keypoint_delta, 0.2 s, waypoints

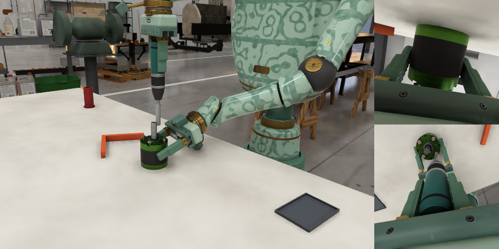R -69 108 757, 0 100 0, -49 0 87, 35. L -78 325 729, -78 37 -51, 55 0 -84, 72. Base. Camera 367, 1 33 94, 100 -3 0

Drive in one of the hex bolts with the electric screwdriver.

R498506501483500531517500469 L500500501494500509505501492 B500500500
